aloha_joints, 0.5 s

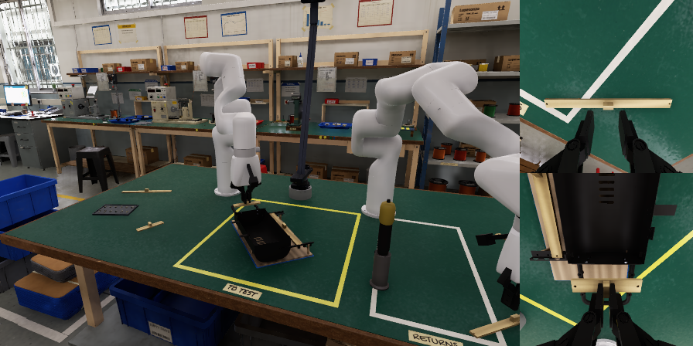R joints 22 -13 18 150 6 42 -6, 331 -108 113, 0 0 -100, 66 -75 0, 7. L joints -3 36 -33 100 24 51 -7, 556 628 71, 0 0 -100, -64 77 0, 34. Camera 1280 342 530, -88 -37 -30, -38 92 -2
[-0.058, 0.633, -0.570, 1.742, 0.423, 0.896, -0.117, 0.38, 0.382, -0.218, 0.309, 2.627, 0.102, 0.728, -0.109, 0.08]

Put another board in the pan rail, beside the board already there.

[-0.084, 0.663, -0.560, 1.697, 0.432, 0.907, -0.127, 0.38, 0.382, -0.218, 0.309, 2.626, 0.102, 0.728, -0.109, 0.00]
